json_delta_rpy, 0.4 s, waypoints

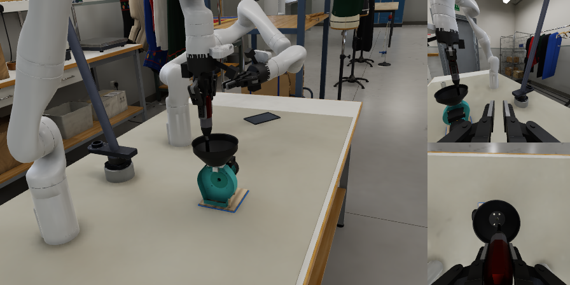R 388 -59 305, 0 1 -100, 2 -100 -1, 30. L 334 241 290, -50 -86 -12, -86 51 0, 14. Camera 821 -890 605, -41 82 -39, 90 42 -6

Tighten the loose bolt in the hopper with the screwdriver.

{"right": {"position": {"x": 1.1, "y": -0.9, "z": -0.5}, "grip": 0.00}, "left": {"rotation": {"roll": -0.1, "pitch": 0.0, "yaw": 0.1}}}
